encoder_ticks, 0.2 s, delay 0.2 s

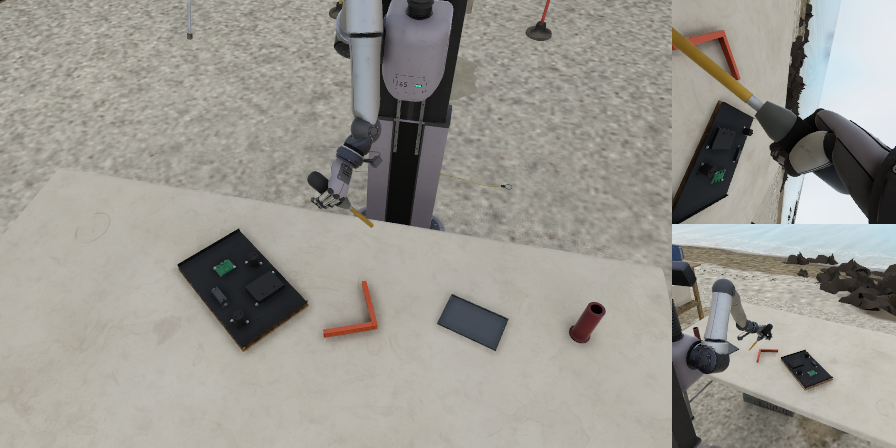R joints 146 -9 13 118 64 37 -86, 523 -151 243, 17 -64 -75, 97 23 2, 0, tips 13 34 101, 17 38 104, 4 33 101, -9 37 100. Torso joints 802. Base. Camera 1316 72 1125, -64 -15 -76, -21 98 -1
3713,1949,2192,3390,2778,2472,1070,0,13,34,101,17,38,104,4,33,101,-9,37,100,802,0,0,2048

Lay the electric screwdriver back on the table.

3639,1971,2273,3353,2977,2475,1247,0,17,52,93,14,12,86,4,30,99,-9,37,100,802,0,0,2048
